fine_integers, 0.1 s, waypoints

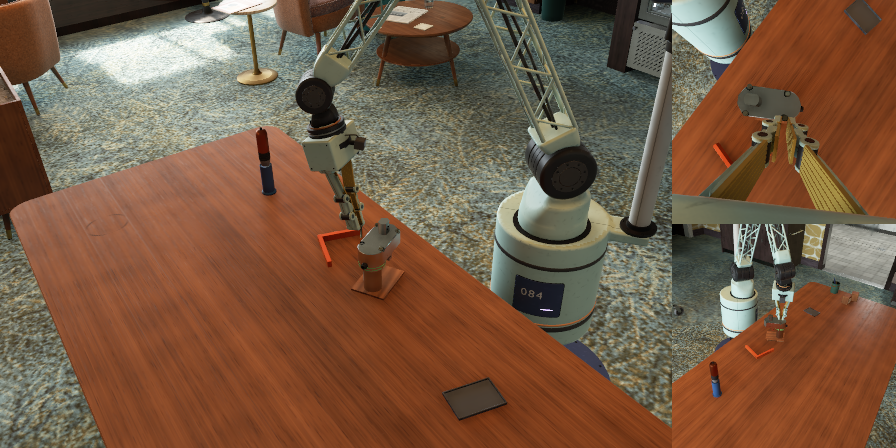R 302 -444 205, 2 24 -97, 99 -13 -1, 10. Base. Camera 1588 110 1161, -74 -35 -57, -39 92 -6
30215,-44387,20530,-22277,-19561,-2613,1032,0,0,0

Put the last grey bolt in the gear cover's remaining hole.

30235,-44395,19571,-22282,-19564,-2596,46,-10,-7,0
